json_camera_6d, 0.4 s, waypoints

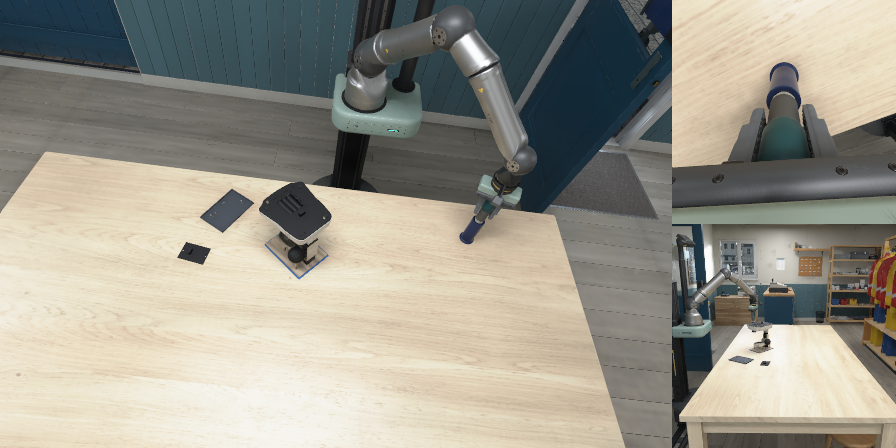R 448 -36 1154, -9 57 82, -90 -39 17, 34. Base. Camera 1788, 9 -57 -82
{"arm": {"position": [0.448, -0.036, 1.154], "rotation": [-0.417, 0.724, -0.550, -0.904, -0.389, 0.174], "gripper": 0.034}, "base": [0.000, 0.000, 0.000]}

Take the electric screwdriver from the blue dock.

{"arm": {"position": [0.449, -0.042, 1.146], "rotation": [-0.421, 0.719, -0.554, -0.902, -0.399, 0.167], "gripper": 0.024}, "base": [0.000, 0.001, 0.000]}
